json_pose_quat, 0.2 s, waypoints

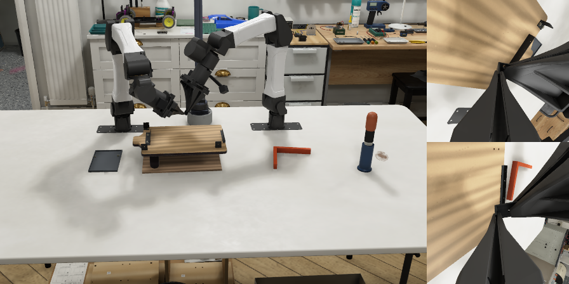R 310 -69 173, -13 80 -58, -26 54 80, 1. L 300 -42 183, 26 -53 -81, 38 -71 59, 2. Camera 1876 -40 835, -90 5 -44, 5 100 0
{"right": {"position": [0.310, -0.069, 0.173], "rotation": [0.000, 0.147, -0.877, -0.458], "gripper": 0.001}, "left": {"position": [0.300, -0.042, 0.183], "rotation": [0.304, 0.923, 0.227, 0.063], "gripper": 0.002}}

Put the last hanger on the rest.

{"right": {"rotation": [0.000, 0.146, -0.877, -0.458], "gripper": 0.000}, "left": {"position": [0.300, -0.041, 0.182], "rotation": [0.305, 0.923, 0.228, 0.063], "gripper": 0.000}}
